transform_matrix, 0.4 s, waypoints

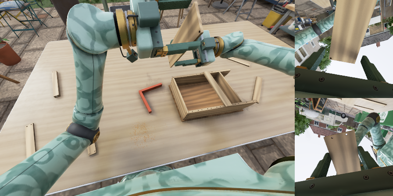R 503 -182 234, 0 100 0, -87 0 -49, 66. L 439 -159 351, -1 -100 0, 86 -1 50, 89. Base. Head -12 57. Camera 198 -15 459, 53 -11 -84, -21 -98 0
right matrix: 0.491 -0.871 -0.004 0.503 0.000 -0.005 1.000 -0.182 -0.871 -0.491 -0.003 0.234; gripper: 0.066
left matrix: 0.505 0.863 -0.009 0.439 -0.006 -0.007 -1.000 -0.159 -0.863 0.505 0.001 0.351; gripper: 0.089
base: 0.000 0.000 0.000
head: -0.209 0.993

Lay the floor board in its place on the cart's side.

right matrix: 0.205 -0.979 0.015 0.518 -0.223 -0.032 0.974 -0.237 -0.953 -0.203 -0.225 0.231; gripper: 0.056
left matrix: 0.538 0.843 -0.011 0.435 0.079 -0.063 -0.995 -0.062 -0.839 0.534 -0.100 0.347
